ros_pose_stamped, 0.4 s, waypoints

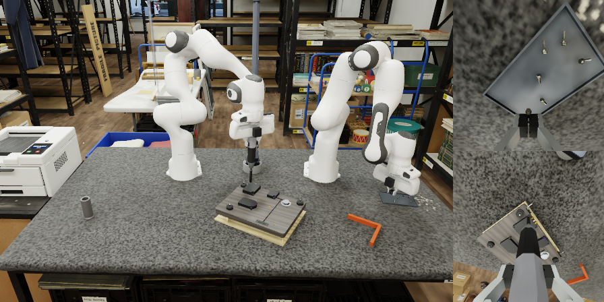R 259 -20 278, 2 1 -100, -42 91 0, 32. L 271 624 45, 0 0 -100, 83 56 0, 2. Camera 1585 -92 879, -90 -3 -44, -3 100 0
right_pose: {position: {x: 0.2595, y: -0.0202, z: 0.2780}, orientation: {x: -0.217, y: 0.976, z: 0.001, w: 0.010}}
right_gripper: {position: 0.0323}
left_pose: {position: {x: 0.2707, y: 0.6239, z: 0.0452}, orientation: {x: 0.469, y: 0.883, z: -0.001, w: 0.000}}
left_gripper: {position: 0.0019}

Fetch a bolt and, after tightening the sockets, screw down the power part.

right_pose: {position: {x: 0.2595, y: -0.0201, z: 0.2740}, orientation: {x: -0.218, y: 0.976, z: 0.000, w: 0.007}}
right_gripper: {position: 0.0223}
left_pose: {position: {x: 0.2706, y: 0.6239, z: 0.0452}, orientation: {x: 0.464, y: 0.886, z: -0.003, w: 0.003}}
left_gripper: {position: 0.0028}
